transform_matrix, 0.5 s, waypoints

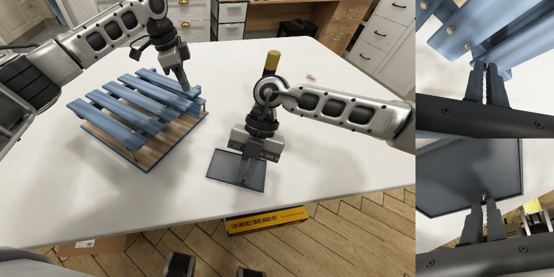R 342 -31 26, -45 10 -89, -20 -98 -1, 8. L 566 171 116, 7 -27 -96, 97 26 0, 6. Base. Head 11 49. Camera 117 15 413, 65 13 -75, 19 -98 0
right matrix: 0.872 -0.198 -0.447 0.342 -0.173 -0.980 0.096 -0.031 -0.457 -0.007 -0.890 0.026; gripper: 0.008
left matrix: -0.251 0.966 0.068 0.566 0.926 0.260 -0.272 0.171 -0.280 -0.005 -0.960 0.116; gripper: 0.006
base: 0.000 0.000 0.000
head: 0.193 0.854

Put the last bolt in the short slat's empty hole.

right matrix: 0.871 -0.207 -0.445 0.342 -0.181 -0.978 0.101 -0.031 -0.456 -0.008 -0.890 0.018; gripper: 0.005
left matrix: -0.251 0.966 0.065 0.566 0.927 0.259 -0.270 0.171 -0.277 -0.007 -0.961 0.112; gripper: 0.000
